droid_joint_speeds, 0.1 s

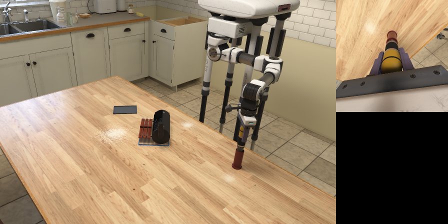R joints -94 92 90 83 88 90 52, 598 468 175, 0 0 -100, -65 -76 0, 36. Torso joints 663. Base. Camera 1571 998 891, -60 -63 -50, -74 67 4

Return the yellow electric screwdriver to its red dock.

[0.00, -0.03, 0.03, -0.01, 0.02, -0.03, 0.00, 1.00, 0.000, 0.000, 0.000, 0.00]
